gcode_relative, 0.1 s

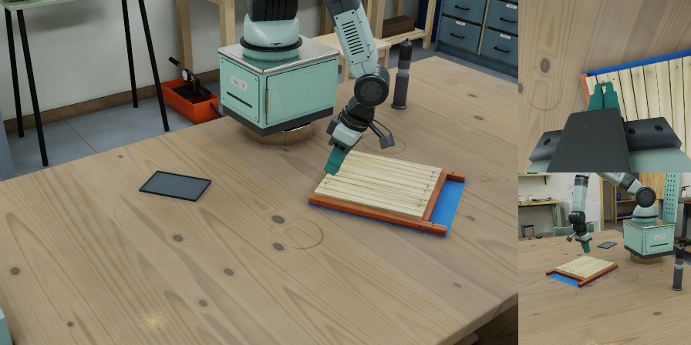R 350 -109 78, -26 -19 -95, -47 88 -5, 6. Camera 1258 -960 778, -71 50 -50, 58 82 0

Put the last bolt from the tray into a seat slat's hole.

G91 G1 X-1.3 Y3.7 Z-3.9 A0.3 B0.7 C0.3 S0.0
